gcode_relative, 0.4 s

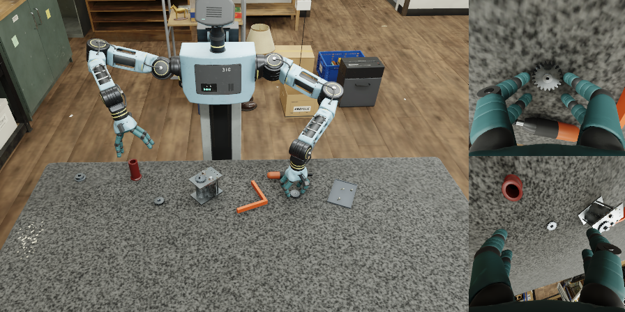R 391 -330 205, 23 28 -93, -3 96 28, 112, tips 19 -66 131, 19 66 131, -19 66 131, -19 -66 131. L 446 308 15, -4 -2 -100, 30 -95 0, 48, tips 19 31 131, 19 -32 131, -19 -32 131, -19 31 131. Base. Camera 1597 44 1146, -77 1 -63, 2 100 0

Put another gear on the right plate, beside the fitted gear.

T1 G91 G1 X0.1 Y-0.4 Z-0.2
T2 G91 G1 X-0.2 Y-0.2 Z-0.5 A0.0 B0.0 C0.0 S36.8
T2 M100 (thumb) 0.0 -1.1 0.1
T2 M100 (index) 0.0 2.2 0.1
T2 M100 (middle) 0.0 3.6 0.1
T2 M100 (ring) 0.0 -4.7 0.1
